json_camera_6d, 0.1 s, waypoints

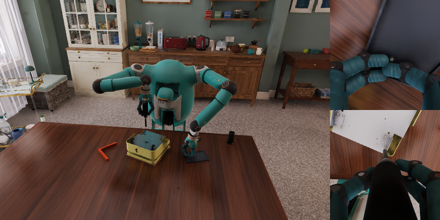R -128 22 1461, -3 89 46, -100 -3 -1, 21, tips 0 -19 146, 12 22 146, -12 17 146. L 145 303 1423, -17 88 45, 53 47 -71, 0, tips 0 5 128, 12 -4 130, -12 -4 130. Base. Camera 922, 1 -89 -46
{"right": {"position": [-0.128, 0.022, 1.461], "rotation": [-0.010, 0.464, -0.886, -0.999, -0.032, -0.006], "gripper": 0.021, "thumb": [0.000, -0.019, 0.146], "index": [0.012, 0.022, 0.146], "middle": [-0.012, 0.017, 0.146]}, "left": {"position": [0.145, 0.303, 1.423], "rotation": [0.828, -0.118, 0.549, 0.534, 0.466, -0.705], "gripper": 0.000, "thumb": [0.000, 0.005, 0.128], "index": [0.012, -0.004, 0.130], "middle": [-0.012, -0.004, 0.130]}, "base": [0.000, 0.000, 0.000]}

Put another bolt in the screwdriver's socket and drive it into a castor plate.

{"right": {"position": [-0.128, 0.022, 1.460], "rotation": [-0.003, 0.471, -0.882, -0.999, -0.032, -0.014], "gripper": 0.006, "thumb": [0.000, 0.011, 0.131], "index": [0.012, -0.007, 0.132], "middle": [-0.012, -0.003, 0.138]}, "left": {"position": [0.145, 0.297, 1.420], "rotation": [0.828, -0.120, 0.548, 0.535, 0.459, -0.709], "gripper": 0.000, "thumb": [0.000, 0.005, 0.128], "index": [0.012, -0.003, 0.129], "middle": [-0.012, -0.003, 0.129]}, "base": [0.000, 0.000, 0.000]}
